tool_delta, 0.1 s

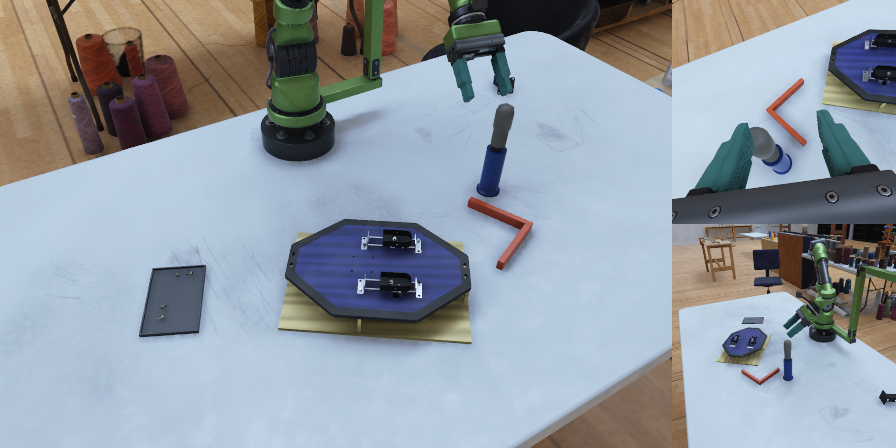R 270 536 930, 22 63 -74, -96 1 -27, 64. Camera 768, -1 68 73, 100 1 0

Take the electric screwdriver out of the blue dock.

R475473487503505497500
